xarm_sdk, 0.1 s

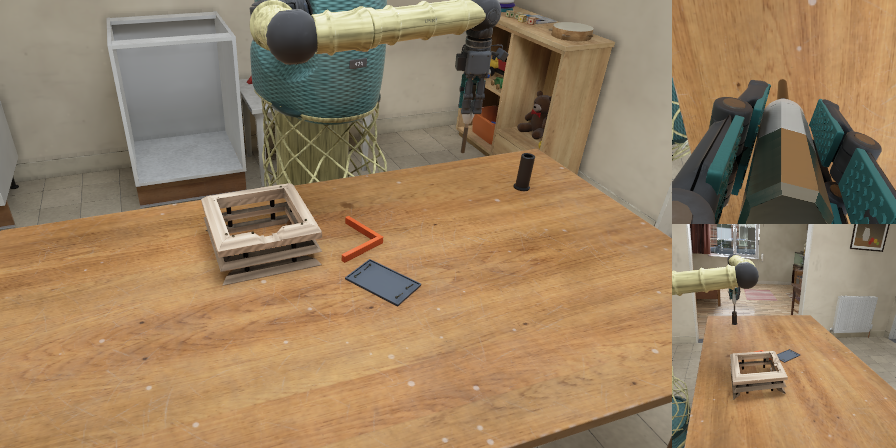R 604 113 283, 0 2 -100, 88 -47 -1, 31. Base. Camera 1705 -862 816, -74 39 -54, 46 89 1
arm.set_servo_cartesian([604.2, 113.0, 282.8, -179.4, -1.0, 61.9])
arm.set_gripper_position(237)
base.move(0.0, 0.0, 0.0)

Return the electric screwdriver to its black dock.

arm.set_servo_cartesian([613.3, 161.8, 285.2, -179.8, -1.3, 68.9])
arm.set_gripper_position(163)
base.move(0.0, 0.1, 0.0)
